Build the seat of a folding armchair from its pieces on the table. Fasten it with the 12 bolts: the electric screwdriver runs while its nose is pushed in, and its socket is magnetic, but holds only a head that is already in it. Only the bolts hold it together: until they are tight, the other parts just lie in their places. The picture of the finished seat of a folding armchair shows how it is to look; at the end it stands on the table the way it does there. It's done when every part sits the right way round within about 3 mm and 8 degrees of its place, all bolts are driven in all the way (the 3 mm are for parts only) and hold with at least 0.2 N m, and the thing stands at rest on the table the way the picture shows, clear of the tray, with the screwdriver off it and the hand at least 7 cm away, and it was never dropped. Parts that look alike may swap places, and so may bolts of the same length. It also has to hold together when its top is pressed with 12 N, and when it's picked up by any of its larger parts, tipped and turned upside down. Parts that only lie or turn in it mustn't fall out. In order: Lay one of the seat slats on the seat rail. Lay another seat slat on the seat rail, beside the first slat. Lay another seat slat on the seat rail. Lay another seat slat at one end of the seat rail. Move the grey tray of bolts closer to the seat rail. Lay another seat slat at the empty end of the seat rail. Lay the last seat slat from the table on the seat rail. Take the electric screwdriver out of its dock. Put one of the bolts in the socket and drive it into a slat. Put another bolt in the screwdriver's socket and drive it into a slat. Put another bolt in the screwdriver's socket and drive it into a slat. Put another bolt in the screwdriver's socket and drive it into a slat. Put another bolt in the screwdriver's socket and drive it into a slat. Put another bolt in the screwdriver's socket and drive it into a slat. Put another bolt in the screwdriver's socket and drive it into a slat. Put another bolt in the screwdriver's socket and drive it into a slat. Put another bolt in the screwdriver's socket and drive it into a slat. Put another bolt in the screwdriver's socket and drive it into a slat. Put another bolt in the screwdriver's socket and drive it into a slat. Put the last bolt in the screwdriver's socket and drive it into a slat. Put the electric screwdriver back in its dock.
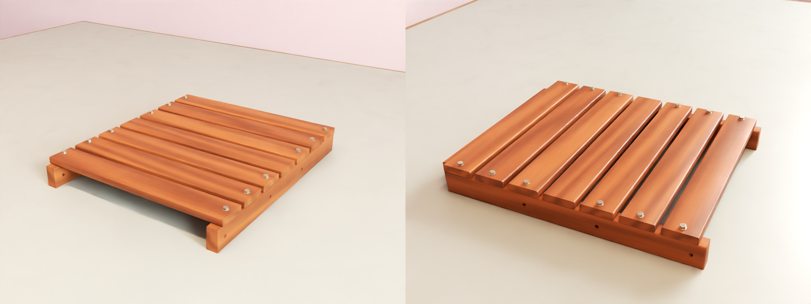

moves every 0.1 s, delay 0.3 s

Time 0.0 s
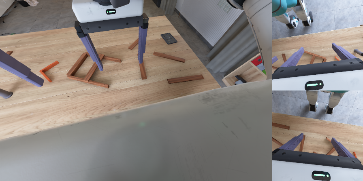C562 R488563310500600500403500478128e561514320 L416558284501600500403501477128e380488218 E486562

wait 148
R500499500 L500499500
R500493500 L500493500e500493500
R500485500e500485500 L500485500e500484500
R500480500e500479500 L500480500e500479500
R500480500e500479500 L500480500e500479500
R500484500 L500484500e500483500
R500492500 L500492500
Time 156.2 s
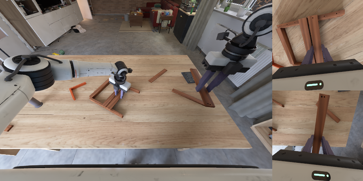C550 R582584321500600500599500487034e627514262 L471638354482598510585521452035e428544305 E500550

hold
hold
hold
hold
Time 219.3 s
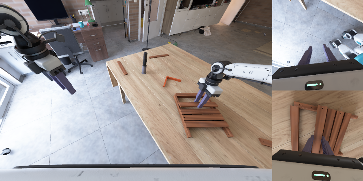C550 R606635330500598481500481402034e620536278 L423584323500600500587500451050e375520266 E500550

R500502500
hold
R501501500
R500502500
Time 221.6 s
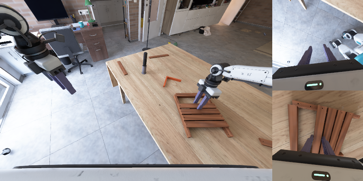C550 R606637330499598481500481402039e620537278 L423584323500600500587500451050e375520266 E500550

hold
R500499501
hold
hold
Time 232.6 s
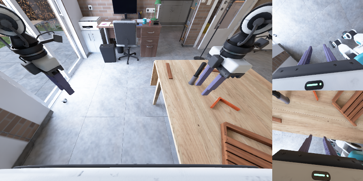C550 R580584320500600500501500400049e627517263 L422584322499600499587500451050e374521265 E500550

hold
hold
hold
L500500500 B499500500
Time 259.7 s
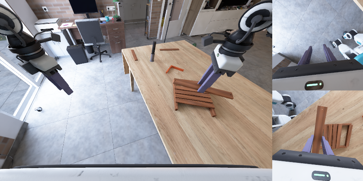C550 R577583325499600499539501592035e625516266 L420583320499600500589501454050e372521262 E500550

R497500502 L498500498 B500500555
R506500496501501501500 L505499504500501500500 B500500544
R514500491500503501500 L512499510500503500500 B500500530
R521500488500505500500 L519500516499505500500 B499500513
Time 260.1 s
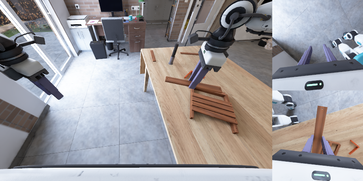C550 R570582330500600499532501595035e619512273 L413583314499600500592501460050e369525254 E500550

R525501485500506500500 L523500518499506501500 B491500502
R522500486500506500500 L520500515500506501500 B477500498
R513498488500504500500 L513499507501504500500 B463500499
R504497492 L505498501 B455500500
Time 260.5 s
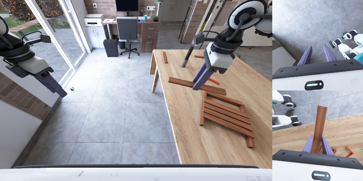C550 R575582327500600500536500593035e624514268 L417583318500600499590500456050e371523260 E500550

B455500501
R501501501 B465500500
R501501501 B480500500
L501502503 B495500497
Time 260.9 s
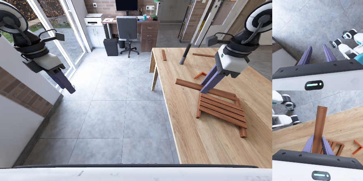C550 R581582322499600500542500591035e628516260 L423583323499600499587501451050e375521264 E500550

R504501500499501500500 L504502506500501500500 B502500487
R511501494499503500500 L511501509500503500500 B502500472
R518500486500505500500 L519499512500505500500 B501500458
R521499482501506500500 L523498513500506500500e515491520 B500500447
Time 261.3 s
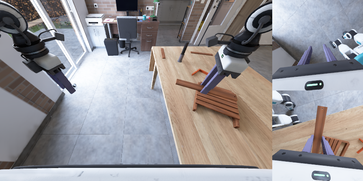C550 R581582322500600500541500591035e628517263 L423583323499600500587501451050e375521267 E500550

R519500484500505500500 L521500513500505500500 B499500438
R515501487499504500500 L517500511500504500500 B499500432
R512500489500503500500 L513500508500504500500 B500500430
R507499493500502500500 L508500505 B500500430
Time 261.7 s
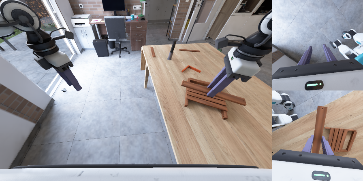C550 R588583317500600500548500588035e632520255 L431583328499600500584500445050e379519273 E500550

B500500434
R497500501 L498500498 B500500441
R493500506500498499500 L492500495501498500500 B500500450
R489500511500497499500 L486500493501496500500 B500500462
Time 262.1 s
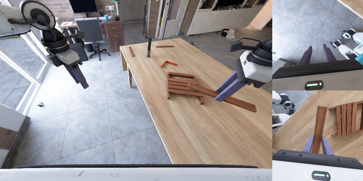C550 R593583312499600500552500586035e635523249 L436583331499600499580500441050e384517278 E500550

R484499514500496500500 L482500490500496500500 B500500475
R481499516500495500500 L479500487500495500500 B500500489
R480500516500494500500 L478500486500494500500
R482500513500495500500e489490516 L481500487500495499500
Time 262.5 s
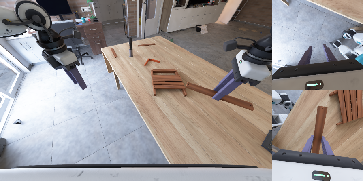C550 R591583314500600500550500587035e633522252 L433583329499600500582501443050e381518276 E500550

R489500508501497500500 L489500492
R496499504 L496500496500499500500
hold
R500500500
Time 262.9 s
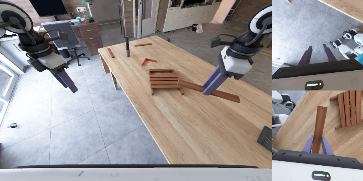C550 R583583321500600499543501590035e628517261 L425583324499600500586501450050e375521267 E500550

hold
hold
R500500500 L500500500
hold
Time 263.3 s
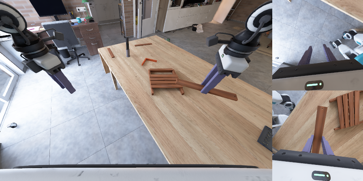C550 R581582322500600500542500591035e628516262 L424583323499600500587501451050e375521266 E500550

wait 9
R499502502500504500500
R498506506501510501500
R496511511502518501500
R493515515502527501500
R492517518502533502500
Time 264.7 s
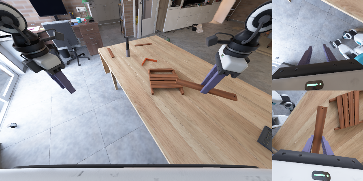C550 R581583322500600500544500590035e628516262 L424583323499600500587501451050e375521266 E500550

R492518520503535502500e492499512
R493517520503535502500
R493517520503535502500
R493518520503535503500
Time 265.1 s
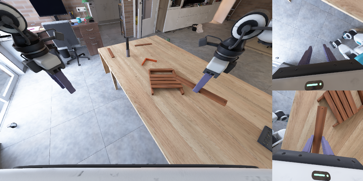C550 R579589328499600503575499566035e625517267 L424583323499600500587501451050e375521266 E500550

R493519520503535503500
R493519520503535503500e489501514
R492519520503535503500
R492518520503536504500
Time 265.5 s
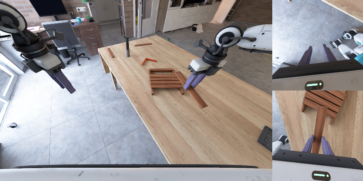C550 R576597337498600507598500518035e621517273 L424583323499600500587501451050e375521266 E500550

R492518520503536505500
R492518521503535505500
R491519521503534505500
R491519520503535506500e485506514
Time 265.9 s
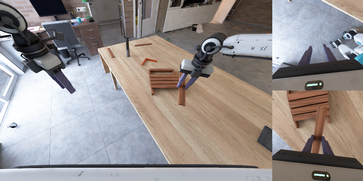C550 R573606345499599512593505464035e616519280 L424583323499600500587501451050e375521266 E500550

R492518520503535506500
R493518519503535506500
R493519518503535506500
R494521516502530505500
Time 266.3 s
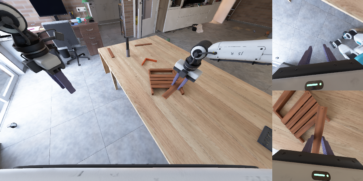C550 R569614354499599516560514421035e610522286 L423583323499600500587501451050e375521266 E500550

R495524512502522504500
R497525507502514502500
R499521503501506501500
R501513501
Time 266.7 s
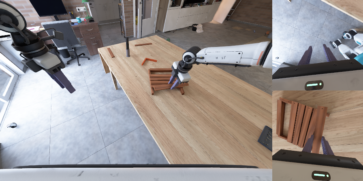C550 R566623362500598520512520403035e603526292 L424582323499600500587501451050e375521266 E500550

hold
R500501499
hold
hold
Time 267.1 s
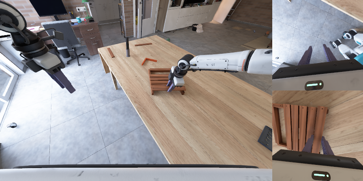C550 R565632364500598521499521402035e601531294 L424582323499600500587501451050e375521266 E500550

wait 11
R500502500
R500504500
R500504501
R500503501
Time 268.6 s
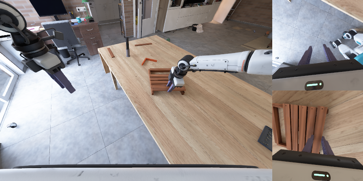C550 R565632364500598521500521402035e601531294 L424582323499600500587501451050e375521266 E500550

R500503500
R500503500
R500502500
R500502500
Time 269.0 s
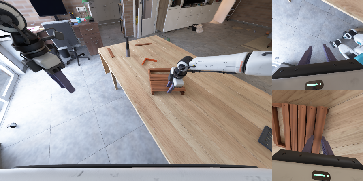C550 R565634364500598521500521402035e600532295 L424582323499600500587501451050e375521266 E500550

R500502500
R500502501
hold
R500501500
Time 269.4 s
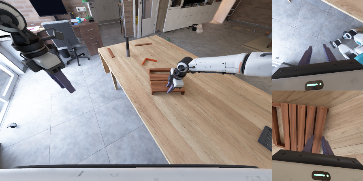C550 R565635364500598521500521402035e600533295 L424582323499600500587501451050e375521266 E500550

R500501500
R500502500
hold
R500501499500500500515
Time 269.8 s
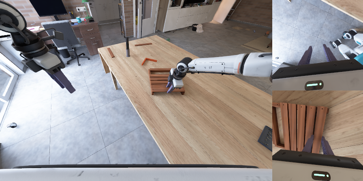C550 R565636364500598521500521402035e600534295 L424582323499600500587501451050e375521266 E500550

R500500499500500500505
hold
hold
hold
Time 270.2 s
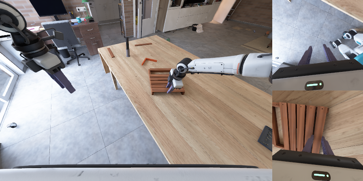C550 R565636364500598521500521402035e600534295 L424582323499600500587501451050e375521266 E500550

hold
hold
hold
hold
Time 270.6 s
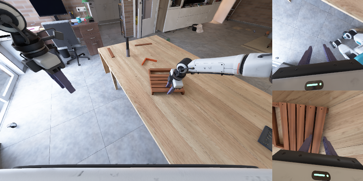C550 R565636364500598521500521402050e600534295 L424582323499600500587501451050e375521266 E500550

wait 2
R500499501
hold
R500499502
hold
R500500501
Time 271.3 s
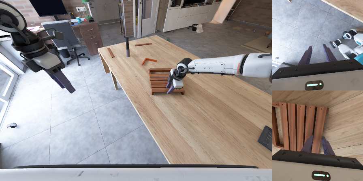C550 R565636364500598521499521402040e600534295 L424582323499600500587501451050e375521266 E500550

hold
R500499499
R500498499
hold
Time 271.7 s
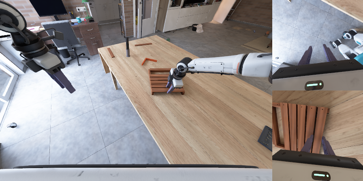C550 R565636365500598521500521402040e600534295 L424582323499600500587501451050e375521266 E500550

hold
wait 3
R500496499499500500500
R500490499
R499483500495500499507
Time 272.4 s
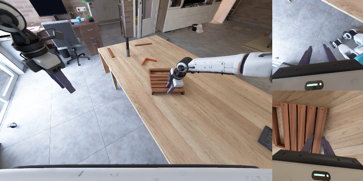C550 R565635364500598521500521402040e600534295 L424582323499600500587501451050e375521266 E500550

R496477500488500499500
R494476501486500500510
R495482500488500500500
R497489499492500500500
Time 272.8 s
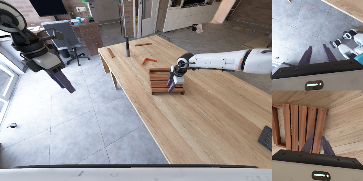C550 R565630364501599515500515401040e599532295 L423582323499600500587501451050e374521266 E500550

hold
hold
hold
hold
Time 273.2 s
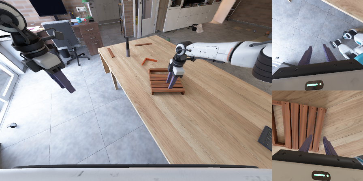C550 R563622364500600500500500400050e591532299 L424582323499600500587501451050e375521266 E500550

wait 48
R501497499
R503490498
R511489494500499500505
R524495485500496500500e524489488
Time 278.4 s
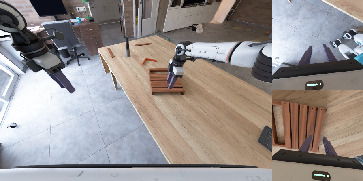C550 R563622364500600500500500400050e590532299 L424582323499600500587501451050e375521266 E500550

R534502478500495500510
R537503474500495500500
R539502473499495500507
R540501473499495500500
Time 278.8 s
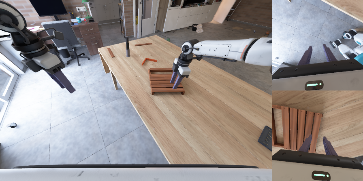C550 R570619359501600500503500400050e597528296 L424582323499600500587500451050e375521266 E500550

R541502474500495500505
R541504472500494500500
R541503472499494500505e530508468
R542502472499495500500
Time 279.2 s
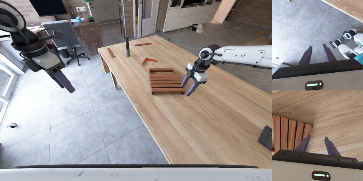C550 R588620347500600501511500401070e613526285 L424582323499600500587500451050e375521266 E500550

R543502472499495500505
R542502472499495500500
R541502472500495500506
R540503472500494500500
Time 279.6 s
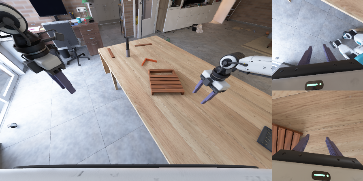C550 R606623335500600500520500402080e626530270 L423583323499600500587501451050e374521266 E500550

R540503473500494499505
R540502472499495499500
R540502471499495500505
R541503471500495500500
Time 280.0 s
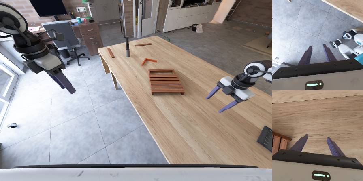C550 R625624322500600501529501404091e634533254 L423583323499600500587500451050e374521266 E500550

R541503471500495500505
R541503472500495499500
R542504473500494499505
R542504473499494500500
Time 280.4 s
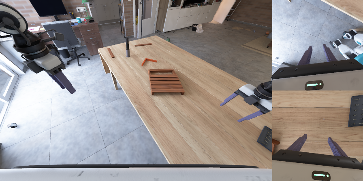C550 R640625311500600501535501406096e638536239 L423583323499600500587500451050e374521266 E500550

R543504473499495500505
R544503474500495499500
R543502475500495499505
R542502475500494500500e500504496
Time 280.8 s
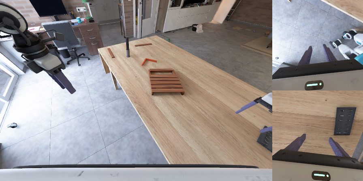C550 R661626296499600500544500410111e639539229 L423583323499600500587500451050e374521266 E500550

R537503476500495499503
R529503479500496499500
R524501483500497499503
R523501485499497499500
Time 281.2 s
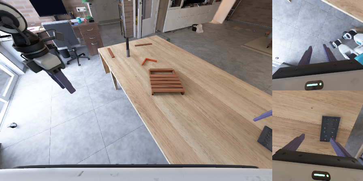C550 R680627285499600501552501414119e639539226 L424582323499600500587501451050e375521266 E500550

R519501489
R509501495500499500500
hold
R500500500
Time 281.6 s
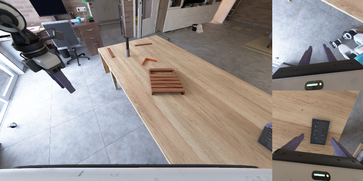C550 R690627278500600500555500417122e639539227 L424582323499600500587501451050e375521266 E500550

hold
hold
hold
hold
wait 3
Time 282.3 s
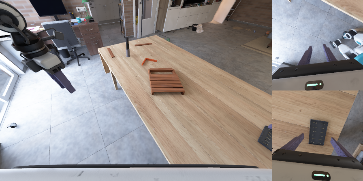C550 R692627277500600500556500417122e639539228 L424582323499600500587501451050e375521266 E500550

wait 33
R500500500500500500495
R500504500
R501511500500500500486
R502519500
R502525502
R502524502
R501519501
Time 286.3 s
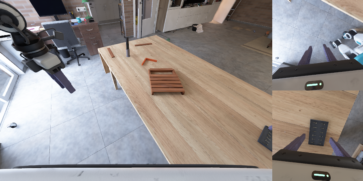C550 R692630276500600500556500417108e639539229 L424582323499600500587501451050e375521266 E500550

R500513499
R500507499500500500503
R500504500
R500504500
